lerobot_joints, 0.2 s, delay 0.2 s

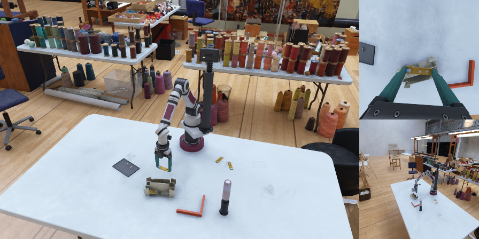R joints -37 30 101 -16 58 -13, 328 243 135, 0 0 -100, -56 83 0, 67. Camera 774 1251 1174, -40 -73 -55, -88 48 0
{"j1.pos": -36.6, "j2.pos": 29.5, "j3.pos": 100.7, "j4.pos": -15.6, "j5.pos": 57.9, "j6.pos": -12.7, "grip.pos": 84}

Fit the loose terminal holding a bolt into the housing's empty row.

{"j1.pos": -41.1, "j2.pos": 33.3, "j3.pos": 100.0, "j4.pos": -13.8, "j5.pos": 53.7, "j6.pos": -30.0, "grip.pos": 72}
